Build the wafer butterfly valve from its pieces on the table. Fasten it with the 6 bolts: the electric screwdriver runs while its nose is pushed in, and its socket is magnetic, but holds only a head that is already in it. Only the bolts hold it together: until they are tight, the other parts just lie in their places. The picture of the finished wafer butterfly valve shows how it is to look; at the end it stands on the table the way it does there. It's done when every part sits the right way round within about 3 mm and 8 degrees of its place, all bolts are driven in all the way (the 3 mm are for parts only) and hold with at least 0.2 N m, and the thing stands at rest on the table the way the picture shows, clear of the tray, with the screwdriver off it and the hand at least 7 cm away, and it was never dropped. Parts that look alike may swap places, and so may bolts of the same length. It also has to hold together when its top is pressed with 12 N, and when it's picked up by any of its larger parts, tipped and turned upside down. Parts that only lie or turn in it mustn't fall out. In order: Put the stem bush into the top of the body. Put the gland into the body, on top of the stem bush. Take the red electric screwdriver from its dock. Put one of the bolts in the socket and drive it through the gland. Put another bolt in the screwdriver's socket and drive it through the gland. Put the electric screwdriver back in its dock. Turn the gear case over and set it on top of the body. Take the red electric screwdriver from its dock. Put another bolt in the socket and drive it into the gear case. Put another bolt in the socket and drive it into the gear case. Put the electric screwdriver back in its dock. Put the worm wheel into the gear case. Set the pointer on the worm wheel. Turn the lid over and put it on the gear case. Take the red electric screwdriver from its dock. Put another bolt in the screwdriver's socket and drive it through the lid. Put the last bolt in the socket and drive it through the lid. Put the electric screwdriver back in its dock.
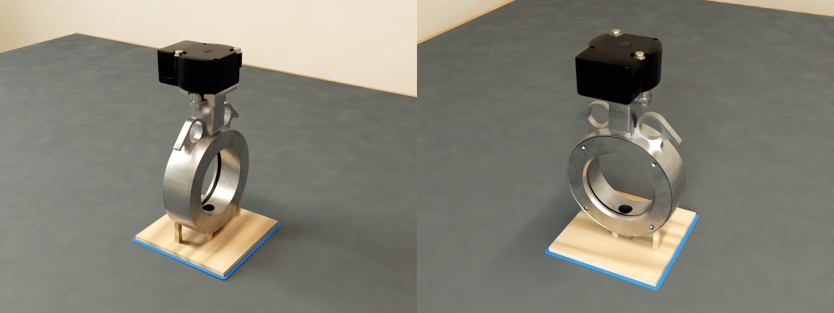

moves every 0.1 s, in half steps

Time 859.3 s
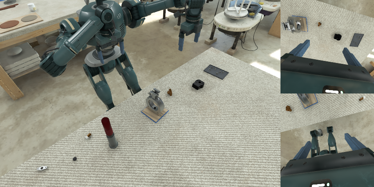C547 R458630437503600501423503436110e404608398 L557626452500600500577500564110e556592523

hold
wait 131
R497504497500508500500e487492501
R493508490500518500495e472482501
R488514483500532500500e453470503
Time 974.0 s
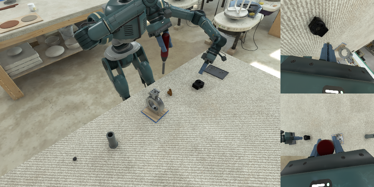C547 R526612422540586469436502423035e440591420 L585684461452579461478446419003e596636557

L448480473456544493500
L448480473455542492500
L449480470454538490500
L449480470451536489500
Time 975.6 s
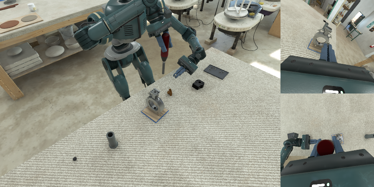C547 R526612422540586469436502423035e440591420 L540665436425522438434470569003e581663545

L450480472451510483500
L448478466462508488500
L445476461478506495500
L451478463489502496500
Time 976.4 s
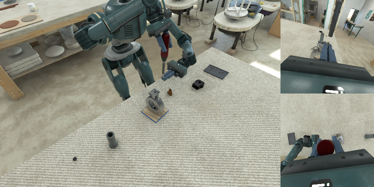C547 R526612422540586469436502423035e440591420 L523658425423511438437499578003e572667532

hold
hold
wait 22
R501506502
R503512503
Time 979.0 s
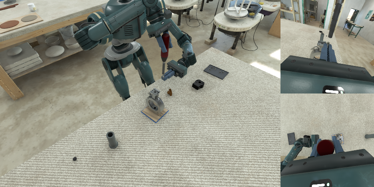C547 R527614423540586469436502423035e440591420 L523658425423511438437499578003e572667532

R503516501
R501514502
R499512503
R499508503
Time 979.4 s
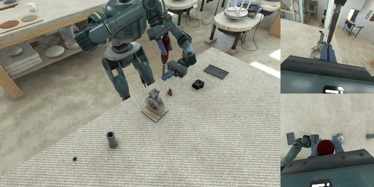C547 R527617423540586469436502423035e440593419 L523658425423511438437499578003e572667532

R498506501 L500498500
R498504501
R498504501
R501506502500500500500
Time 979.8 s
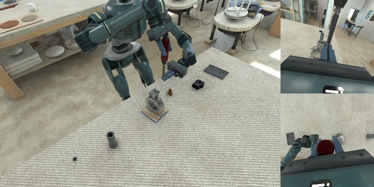C547 R527618423540586469436502423035e439593419 L523658425423511438437499578003e572667532

R500506500
hold
R500504500
hold
R500506500
R500508500
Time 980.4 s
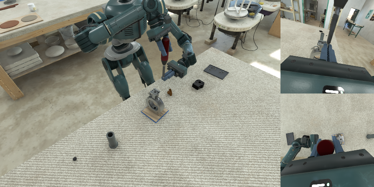C547 R527618423540586469436502423035e439593419 L523658425423512438437499578003e572667532

hold
R500508500
hold
R500506500
R502508499
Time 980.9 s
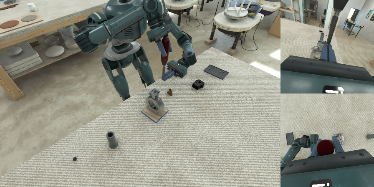C547 R527619423540586469436502423035e439594419 L523658425423512438437499578002e572667532

hold
R501508502 L498496501
hold
R500502500
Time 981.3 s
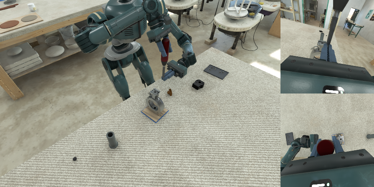C547 R527619423540586468436502423035e439594419 L523658425423512438437499578003e572667532

R500498500
hold
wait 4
L500498500
hold
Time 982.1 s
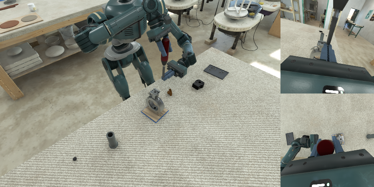C547 R527619423540586468436502423035e439594419 L523658425423511438437499578002e572667532

hold
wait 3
L500498500500500500515
R500500500 L500498500500500500514
R503498501
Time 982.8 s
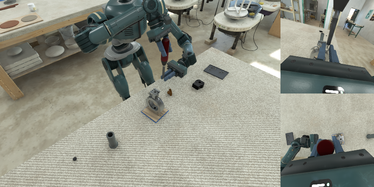C547 R527619423540586469436502423035e439594419 L523657425423511438437499578016e572667532

hold
R500496500
hold
hold
hold
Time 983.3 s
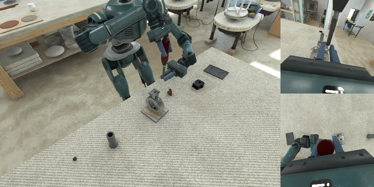C547 R527619423540586469436502423035e440594419 L523658425423511438437499578016e572667532

hold
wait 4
R500494500 L498502501
R498490501 L498506501503500497500
R495488498 L499510503504500494500
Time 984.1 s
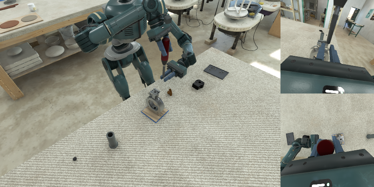C547 R527618423540586469436502423035e440593419 L522659425423513438437499578016e573667532

R488490492 L501510502506500493500
R477498482 L500512500506500493500
R464508472 L500512500506500493500
R455516467 L501508502505500496500
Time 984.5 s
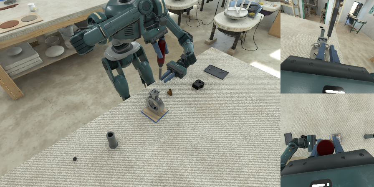C547 R521619418540586469436502423035e434595418 L522661425424520438437499578016e574665532

R454520466 L501504502503500497500
R460522470
R469524474
R477520484
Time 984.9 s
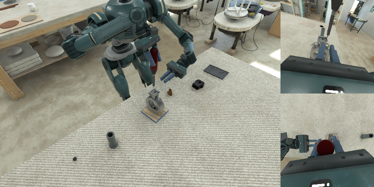C547 R513624411540586469436502423035e424600417 L522662425424521439437499578016e575664532

R489514494
R496508500
R498502501
hold
hold
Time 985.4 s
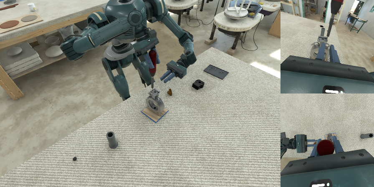C547 R512626411540586469436502423035e422602417 L522662425424521439437499578016e575664532

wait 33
R500500500
R502502499
R502504499
R500506500e496496500
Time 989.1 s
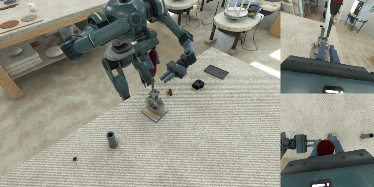C547 R512627411540586469436502423035e422602417 L522662425424521439437499578016e575664532

R498506501
R500506500
R500508500
R500512500
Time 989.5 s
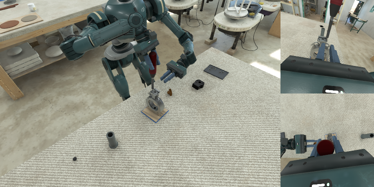C547 R512628411540586469436502423035e421602417 L522662425424521439437499578016e574664532

R500514500 L500500500
R500496500
hold
hold
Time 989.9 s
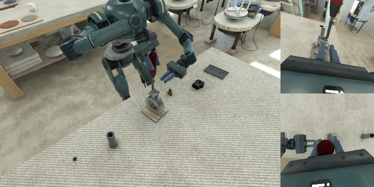C547 R512628411540586469436502423035e421602417 L522662425424521439437499578016e574664532

hold
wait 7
R500498500
R500502500
R500506500
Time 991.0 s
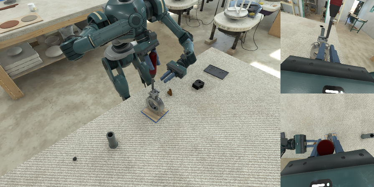C547 R512628411540586469436502423035e421602417 L522662425424521439437499578016e574664532

R500508500
R498508501
R498508501 L500500500
hold
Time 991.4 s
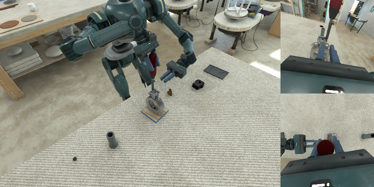C547 R512630411540586468436502423035e421603417 L522661425424521439437499578016e574664532

hold
R500498500
hold
hold
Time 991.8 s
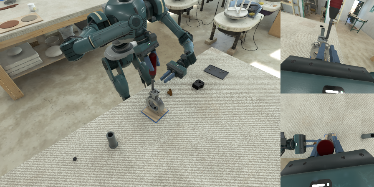C547 R512629411540586469436502423035e421602417 L522662425424521439437499578016e574664532

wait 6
R500502500
R500506500
R500510500
R500512500
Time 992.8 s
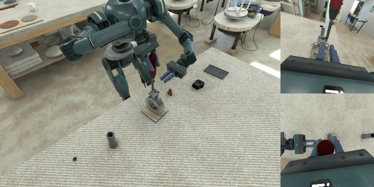C547 R512630411540586469436502423035e421603416 L522661425424521439437499578016e574664532

R500512500
R502512499
hold
R501512497
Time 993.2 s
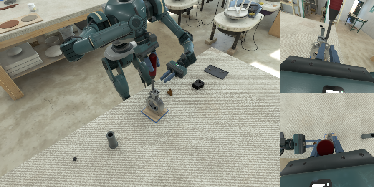C547 R512630411540586468436502423035e421603416 L522661425424521439437499578016e574664532

hold
hold
hold
R502514499
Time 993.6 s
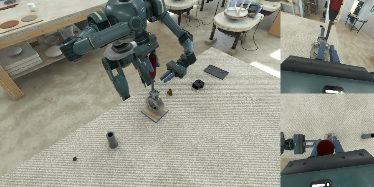C547 R512631411540586468436502423035e421603416 L522662425424521439437499578016e574664532

hold
hold
R502514499
hold
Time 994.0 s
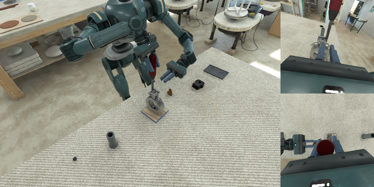C547 R512631411540586468436502423035e421603416 L522661425424521439437499578016e574664532

hold
R500514500
hold
R502516499
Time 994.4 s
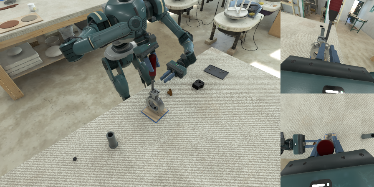C547 R512631411540586468436502423035e421603416 L522661425424521439437499578016e574664532

R503516501
hold
R502516499
R502518499
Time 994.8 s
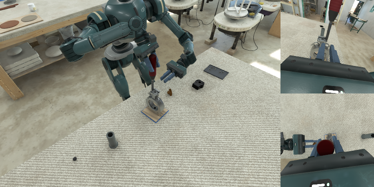C547 R512631411540586468436501423035e421603416 L522661425424521439437499578016e574664532

R499518498
hold
hold
R502518499
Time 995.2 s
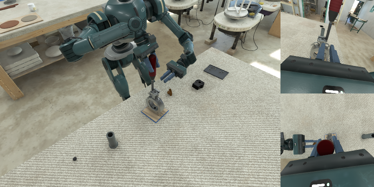C547 R512631411541586468436502423035e420604416 L522661425424521439437499578016e574664532

hold
hold
hold
hold
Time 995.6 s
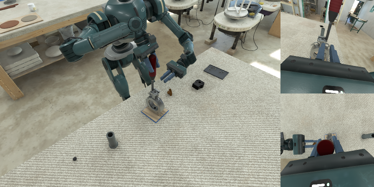C547 R512632411540586468436502423035e420604416 L522661425424521439437499578016e574664532

hold
hold
hold
hold
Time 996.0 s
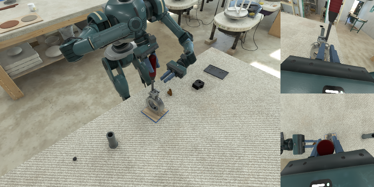C547 R512632411540586468436502423035e420604416 L522661425424521439437499578016e574664532

hold
hold
hold
hold
